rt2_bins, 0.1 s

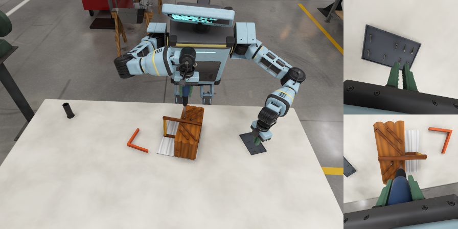R 421 -74 1089, 0 0 -100, 0 -100 0, 34. L 494 328 821, 0 0 -100, 92 39 0, 10. Base. Camera 1283 -98 1823, -70 -4 -71, -5 100 0

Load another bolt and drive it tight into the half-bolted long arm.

0 128 128 128 128 128 128 254 128 128 128 128 128 128 231 128 128 128
